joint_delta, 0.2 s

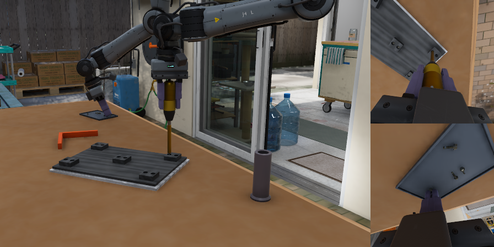R joints -3 11 31 61 -24 -84 1, 230 -469 19, -38 7 -92, -19 -98 0, 2. L joints -34 21 -24 124 -22 -84 -47, 167 147 175, 0 -1 -100, -98 18 0, 35. Torso joints 649. Base. Camera 517 1144 400, -36 -90 -26, -93 37 1

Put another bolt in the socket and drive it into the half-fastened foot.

R497496505509497495499499 L498498503502499499497490 B500500500
